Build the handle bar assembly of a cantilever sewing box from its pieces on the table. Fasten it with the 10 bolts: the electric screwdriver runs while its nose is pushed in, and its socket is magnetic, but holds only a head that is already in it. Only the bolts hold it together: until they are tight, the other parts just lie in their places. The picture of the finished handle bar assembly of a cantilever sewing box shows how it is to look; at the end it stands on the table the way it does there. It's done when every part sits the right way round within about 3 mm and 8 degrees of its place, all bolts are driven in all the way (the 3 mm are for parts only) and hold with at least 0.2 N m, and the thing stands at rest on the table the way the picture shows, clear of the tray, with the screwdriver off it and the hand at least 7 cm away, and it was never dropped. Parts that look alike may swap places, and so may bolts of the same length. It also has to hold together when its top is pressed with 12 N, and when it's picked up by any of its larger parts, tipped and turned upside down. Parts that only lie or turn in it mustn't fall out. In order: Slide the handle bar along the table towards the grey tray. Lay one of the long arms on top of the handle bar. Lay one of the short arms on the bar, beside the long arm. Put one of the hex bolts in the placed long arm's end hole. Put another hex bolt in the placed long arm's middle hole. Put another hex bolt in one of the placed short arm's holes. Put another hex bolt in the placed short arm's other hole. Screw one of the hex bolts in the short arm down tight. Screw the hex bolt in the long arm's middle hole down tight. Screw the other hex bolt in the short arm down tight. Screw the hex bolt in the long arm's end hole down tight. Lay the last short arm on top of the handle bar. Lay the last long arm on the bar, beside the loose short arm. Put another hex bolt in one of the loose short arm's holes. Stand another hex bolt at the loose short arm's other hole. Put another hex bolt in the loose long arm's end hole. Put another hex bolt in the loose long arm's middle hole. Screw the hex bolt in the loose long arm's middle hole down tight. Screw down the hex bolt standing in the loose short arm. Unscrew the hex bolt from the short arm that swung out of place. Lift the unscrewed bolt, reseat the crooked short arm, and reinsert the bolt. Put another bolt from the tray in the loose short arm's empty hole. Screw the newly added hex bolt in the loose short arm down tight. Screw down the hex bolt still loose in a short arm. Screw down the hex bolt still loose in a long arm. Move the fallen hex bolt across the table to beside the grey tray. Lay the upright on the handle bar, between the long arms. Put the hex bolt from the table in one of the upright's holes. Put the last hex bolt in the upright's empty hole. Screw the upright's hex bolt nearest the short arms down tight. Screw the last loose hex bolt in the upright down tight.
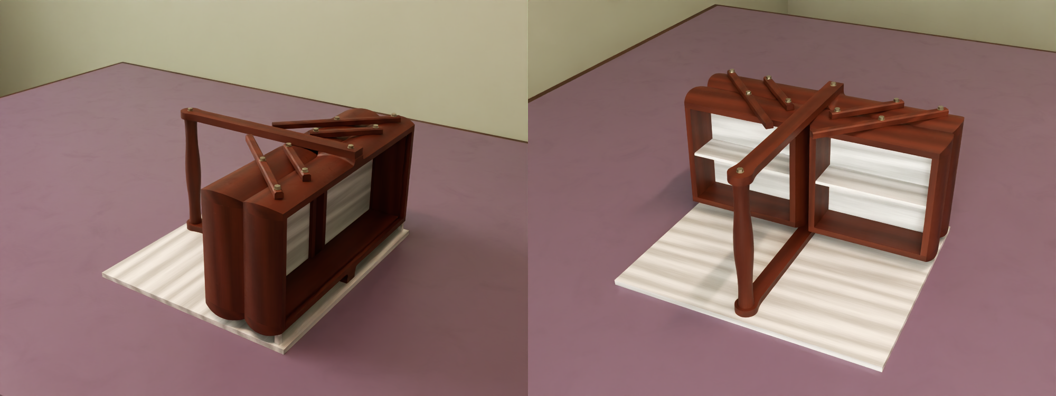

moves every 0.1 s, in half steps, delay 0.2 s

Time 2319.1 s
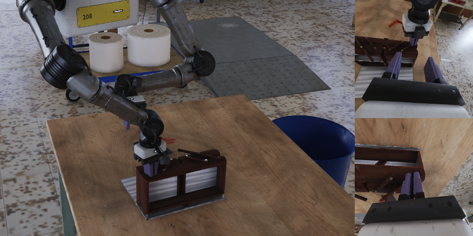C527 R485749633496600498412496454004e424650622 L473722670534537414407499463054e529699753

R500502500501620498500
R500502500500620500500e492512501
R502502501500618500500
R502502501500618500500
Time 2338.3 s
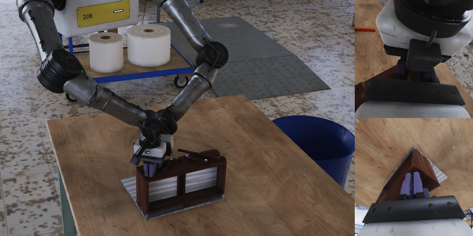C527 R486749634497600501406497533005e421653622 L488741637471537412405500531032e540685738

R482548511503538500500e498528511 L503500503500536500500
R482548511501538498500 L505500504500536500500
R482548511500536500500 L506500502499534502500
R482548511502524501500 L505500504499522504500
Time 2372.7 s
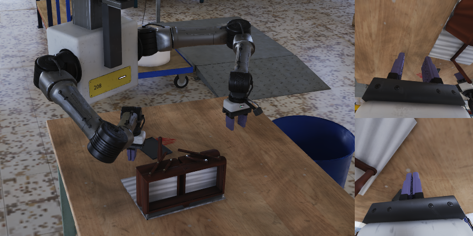C527 R465784707496600501401496516002e454717627 L562740707501600503414503448042e569678785

R501534508
R500518503
R500510500
R501506498
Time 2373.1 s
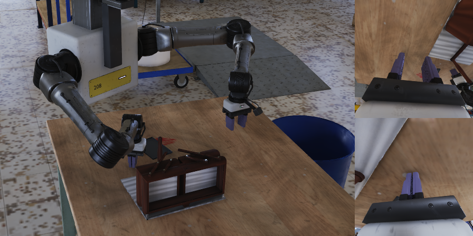C527 R465790709496600501401496516002e454722629 L562740707501600503414503448042e569678785

R500504500
hold
hold
hold
hold
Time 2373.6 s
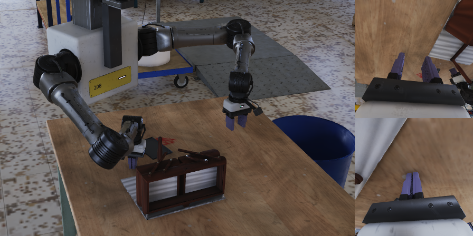C527 R465791709496600501401496516002e454723630 L562740707501600503414503448042e569678785

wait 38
R500500500500500500515
R500500500500500500509
hold
hold
hold
hold
hold
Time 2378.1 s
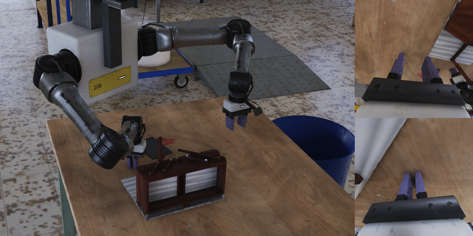C527 R465791709496600501401496516011e454723630 L562740707501600503414503448042e569678785

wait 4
R500494500
R500486500500500500531
R501470496
R502454491500502500500
R510446474501504498500
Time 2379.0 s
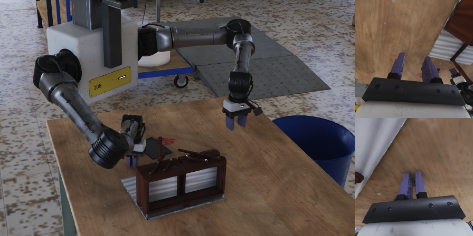C527 R465787709496600501401496516011e454721629 L562740707501600503414503448042e569678785

R520446451501506498500
R525446432501506498500
R526444425500508497500
R526438425501514496500
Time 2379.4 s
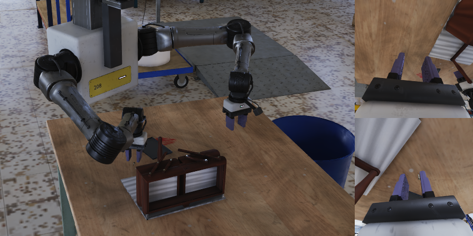C527 R468777701497600502402497519038e449710620 L562740707501600503414503448042e569678785

R528434426501518496500
R529432427502522494500
R531430431502524494500
R530430433501526493500
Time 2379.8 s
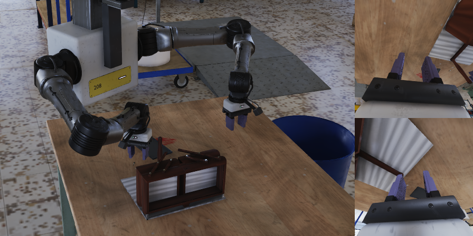C527 R475761683501600503405500532042e437696610 L562740707501600503414502448042e569678785

R527432433502526491500
R521440428502528491500e438456477
R516450424502530491500
R513462416502530491500
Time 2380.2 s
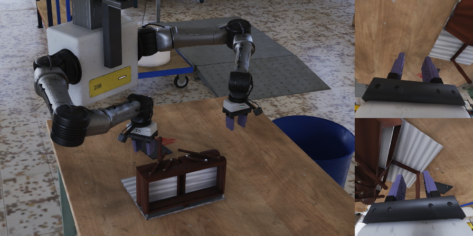C527 R481746668508600504414505550042e424686604 L562740707501600503414502448042e569678785

R509474412502532491500
R504484405504534490500
R501496402504534490500
R499500398504534490500
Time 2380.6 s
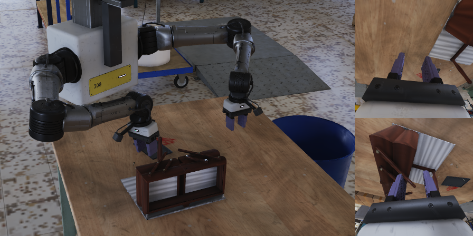C527 R483740652515599504426508567042e408683601 L562740707501600503414502448042e569677785

R501500397504534490500
R499498395502536491500
R498498397501536490500
R499500398502536489500
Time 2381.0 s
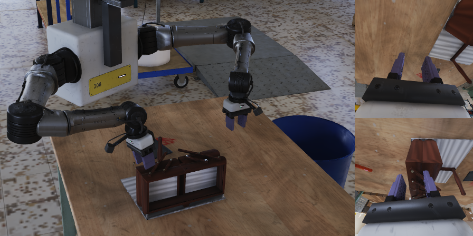C527 R484740627524597502450511586042e395685600 L562740707501600503414502448042e569677785

R501504397504536490500e469502502
R502512398504536490500 Le499506502
R504520402502536489500e486508501
R504528408502536489500
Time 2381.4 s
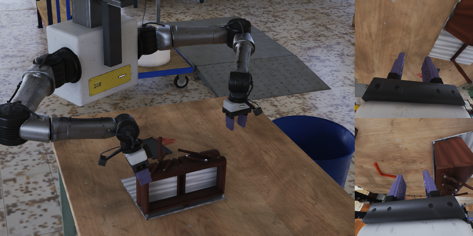C527 R484741604531595497476511596042e388687601 L562740706501600503414502448042e569677785

R507526407502538489500
R510540410504538490500
R513548416502538489500
R513556418502540489500
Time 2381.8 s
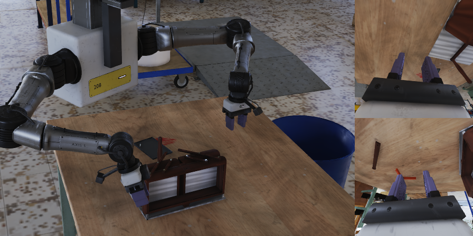C527 R486747583536593490504509599042e388690601 L562740706501600503414503448042e569678785

R515558423503540487500
R516560421503540487500
R516562421502540489500e547530504
R515562423502538489500
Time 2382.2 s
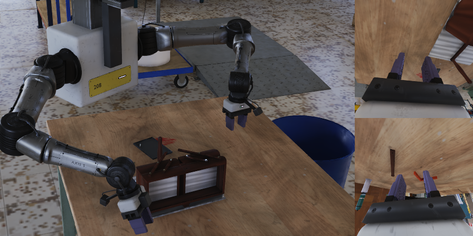C527 R489758567540590482531505595042e395697601 L562740707501600503414503448042e569678785

R514558427502536489500
R512550438502530491500
R511540451501524493500
R509530465501518496500
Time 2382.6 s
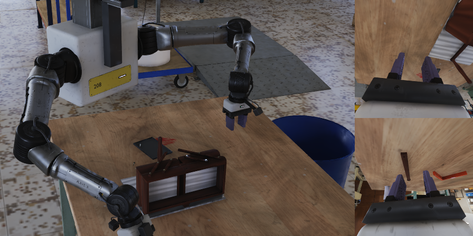C527 R491771550541587473556500583042e406704603 L562740706501600503414503448042e569677785

R507520480500512497500
R505508491
hold
hold
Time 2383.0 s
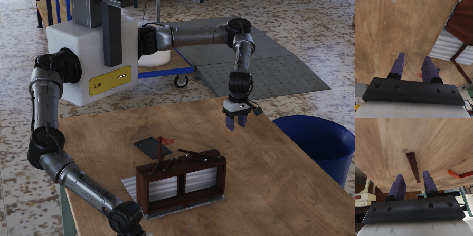C527 R493776543540586469565497576042e412708605 L562740707501600503414503448042e569677785

hold
hold
hold
hold
hold
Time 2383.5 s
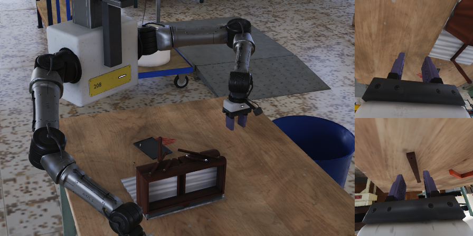C527 R493776543540586469565497576042e412708605 L562740707501600503414503448042e569677785

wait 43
R501504498500500500492
R507512495
R512522492
R516532488
R513538488
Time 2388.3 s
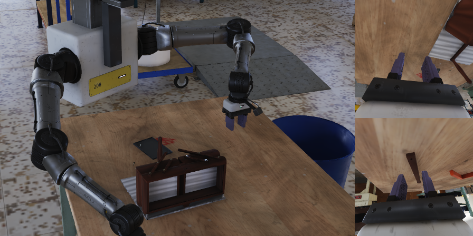C527 R494779542540586469565497576034e415710606 L562740706501600503414503448042e569677785

R508536494
R501528498
R498520499
R500512500
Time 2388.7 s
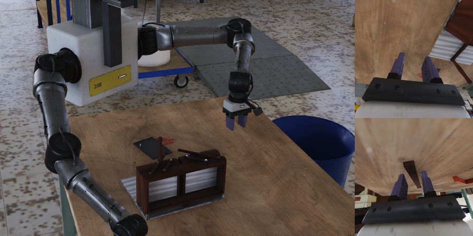C527 R496787540540586469565497576034e423716609 L562740707501600503414503448042e569677785

hold
hold
R500502500501500498466
hold
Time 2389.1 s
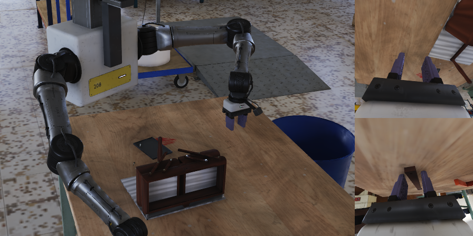C527 R496788540540586469565497576034e423716610 L562740706501600503414502448042e569677785

hold
hold
hold
R505502504500500500500
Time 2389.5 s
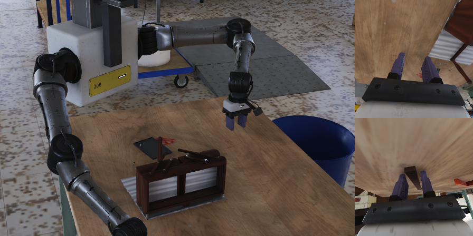C527 R496788540540586469565497576023e423717610 L562740706501600503414502448042e569677785

hold
hold
hold
hold
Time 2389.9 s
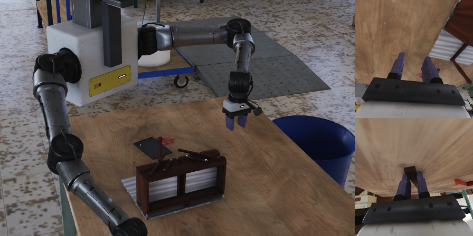C527 R496788540540586469565497576017e423717610 L562740706501600503414502448042e569677785

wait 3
R500496503
R499488504
R493472505
R489458506
R488454505
R491460508
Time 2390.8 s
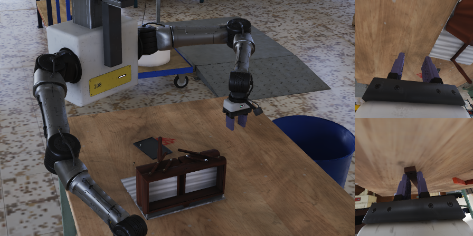C527 R495782542540586469565497576017e418713607 L562740707501600503414502448042e569677785

R495472506
R496484505e490482494
R499490502
hold
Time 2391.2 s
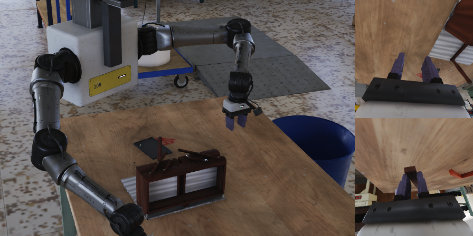C527 R493776543540586469565497576017e412708605 L562740707501600503414502448042e569677785

hold
hold
hold
hold
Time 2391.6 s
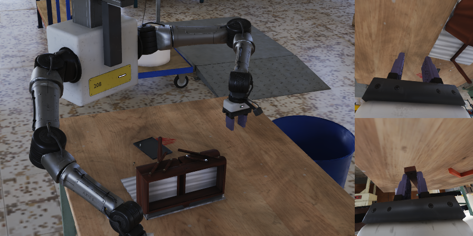C527 R493775543540586469565497576017e412707605 L562740707501600503414502448042e569677785

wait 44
L500498500
R500494500 L500494500
R500486500e498486499 L500486500
R500476500e500474500 L500476500e500476500
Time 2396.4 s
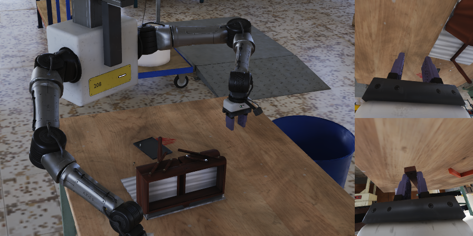C527 R493775543540586469565497576017e412707604 L562740707501600503414503448042e569677785

R501466498e500466500 L501468498e500466500
R501460498e500462500 L501462498e500460500
R500454500e500454500 L500454500e500454500
R500448500e500446500 L500448500e500446500
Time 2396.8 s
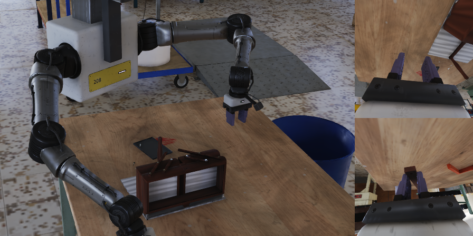C527 R494768543540586469565497576017e412701604 L562733706501600503414502448042e569670785

R500442500e502440501 L500444500e500442500
R500436500e500436503 L500436500e500436500
R498432499e502432504 L500430500e501430498
R498428499e503428505 L500428500e503428500
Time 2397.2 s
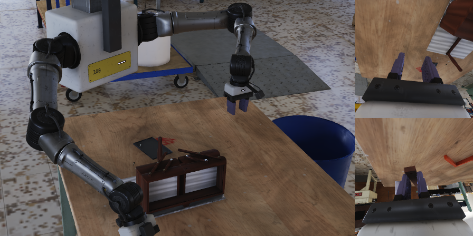C527 R494753543540586469565497576017e412688604 L562718707501600503414502448042e568658785

R499426502e505426510 L500426500e504426498
R499424502e506424511 L500424500e506424500
R500424500e508426515 L500424500e507422498
R500424500e510426516 L500424500e510422498
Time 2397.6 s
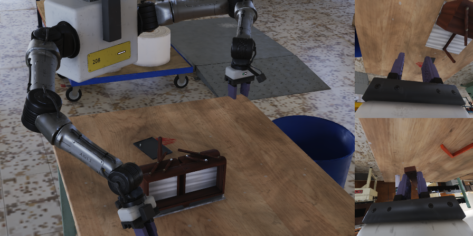C527 R493739543540586469565497576017e411671602 L562704707501600503414503448042e567642785

R499426502e510428519 L500428500e511424499
R499428502e510432519 L500430500e514426499
R499432502e510436522 L500432500e517430499
R497436500e510442522 L500436500e520434499
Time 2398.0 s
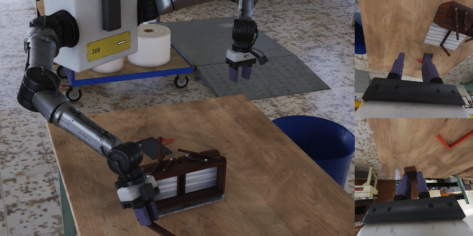C527 R494723543540586469565497576017e411655602 L562688707501600503414502448042e566626785

R497442500e511448523 L500444500e521438497
R499450502e511454523 L500450500e524442497
R500454503e511460523 L500456500e524448497
R499462502e511468523 L500464500e525456498
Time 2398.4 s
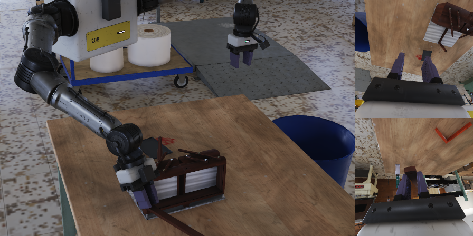C527 R494709543540586469565497576017e411642601 L562674706501600503414502448042e565613785

R497472500e511478523 L500472500e525466498
R499480502e511486523 L499480502e523476499
R499488502e511494523 L500488500e521484500
Re510500522 Le517492499
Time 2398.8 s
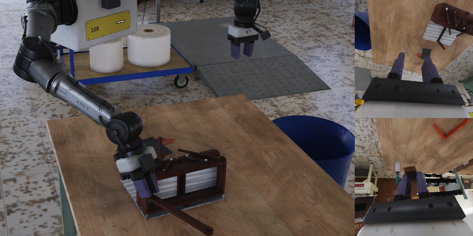C527 R494703543540586469565497576017e411636602 L562669706501600503414503448042e566606785

Re510502519 Le514496499
Re508502518
Re507502514 Le507500501
hold
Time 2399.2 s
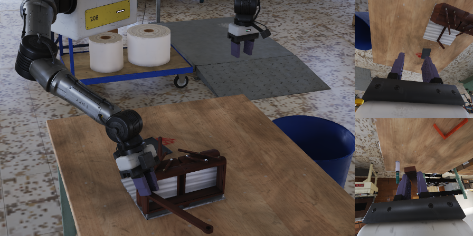C527 R493703543540586469565497576017e411635603 L562668706501600503414503448042e568604785

hold
L500498500
hold
hold
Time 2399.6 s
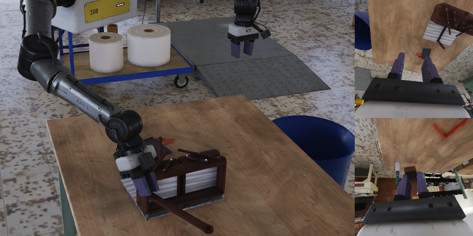C527 R493704543540586469565497576017e412636604 L562669707501600503414503448042e568606785

hold
hold
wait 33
R502500507503500500500 L498504499498496499500
R507502519508502499500 L495512493495488496500
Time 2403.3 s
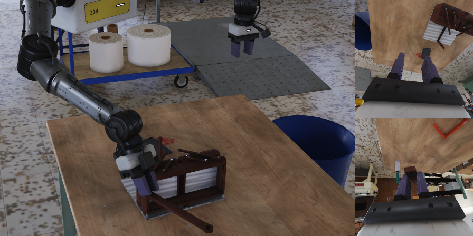C527 R493703543540586469565497576017e411636604 L562668706501600503414502448042e568605785

R513504543520504502500 L493528486491476492500
R523508571531504504500 L489546479485460487500
R528512589539504505500 L484556475481450486500
R532514597543504503500 L481558473477446487500
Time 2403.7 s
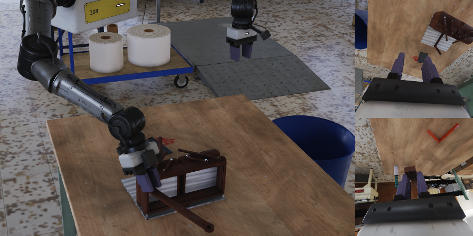C527 R497704554538591484568485572017e412636604 L560676703509599495429503430042e569608784

R532512600546506503500e522508506 L478554470474444490500
R533506601547506504500 L474548466468444493500
R535504600547506504500 L469540465464446498500
R536506601547506504500 L467534468462448504500
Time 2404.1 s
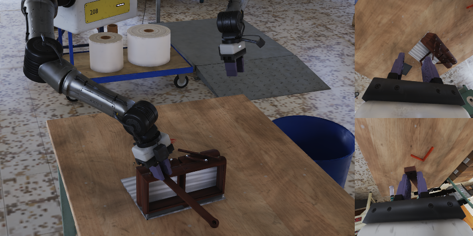C527 R504706576536592513571464560017e416638605 L555688695520596481463489408042e569616780

R533504601547504504500 L465528470459450507500
R528498602547502504500 L465526470460452510500
R522492602547500507500e522518511 L464522471458454514500
R517482598547498507500 L460516476456456520500
